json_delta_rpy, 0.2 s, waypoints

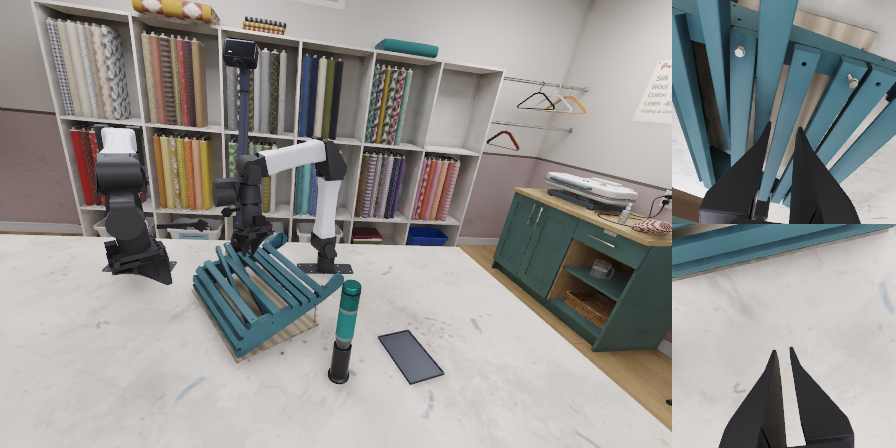R 357 -110 146, 5 11 -99, 86 51 9, 12. L 176 46 123, 25 11 -96, -54 84 -4, 24. Camera 990 135 556, -91 18 -37, 15 98 11

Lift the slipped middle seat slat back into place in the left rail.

{"right": {"position": {"x": 0.0, "y": 0.0, "z": -0.1}, "rotation": {"roll": 0.0, "pitch": 0.1, "yaw": 0.0}}, "left": {"position": {"x": -0.7, "y": 1.7, "z": 11.2}, "rotation": {"roll": -2.1, "pitch": -0.9, "yaw": 0.0}}}
